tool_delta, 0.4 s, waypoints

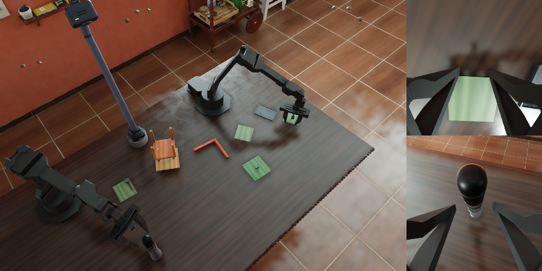R -267 1123 327, 55 77 -31, -50 0 -87, 56. L 434 1301 987, -4 99 -10, -92 0 40, 43. Camera 1317, -3 82 57, 100 3 0

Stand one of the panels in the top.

R500500500 L458500498500500500500
